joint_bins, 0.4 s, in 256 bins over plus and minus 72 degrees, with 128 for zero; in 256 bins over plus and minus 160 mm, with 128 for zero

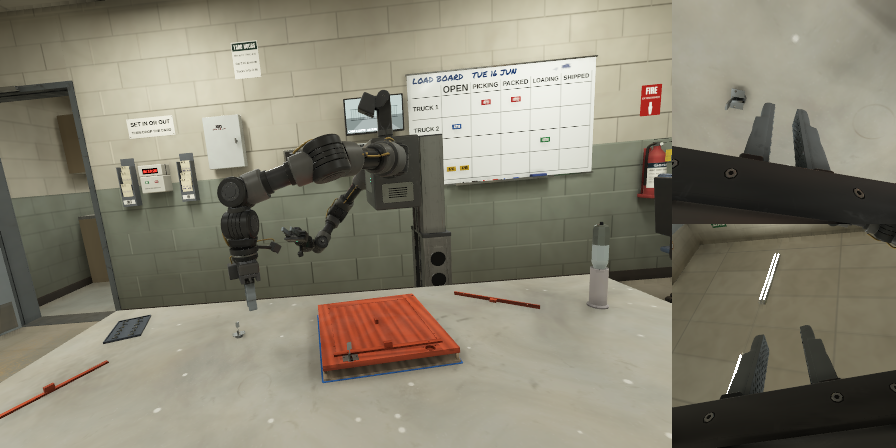R joints 40 34 -92 78 59 47 -103, 525 -115 177, 29 79 54, -94 34 0, 34. L joints 96 59 -115 67 -73 10 122, 516 592 112, 0 0 -100, -40 92 0, 20. Torso joints 726. Base. Camera 266 1361 428, 2 -99 -16, -100 0 -9

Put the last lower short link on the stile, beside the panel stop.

128 128 128 128 128 128 128 78 122 108 130 104 128 134 133 35 128 128 128 128
